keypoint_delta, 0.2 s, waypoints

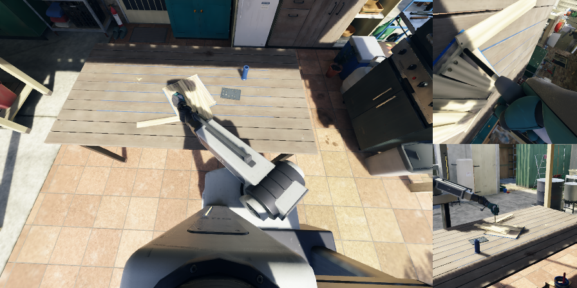R -203 747 612, 29 36 89, -95 23 22, 0, tips 35 66 101, 19 32 73, 5 29 74, -8 26 69, -21 27 68. Base. Camera 884, 0 93 37, 100 0 0

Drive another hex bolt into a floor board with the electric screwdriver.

R508502508493512498493511497t499502500i501499492m500500498r500502483l504501485 B500500500
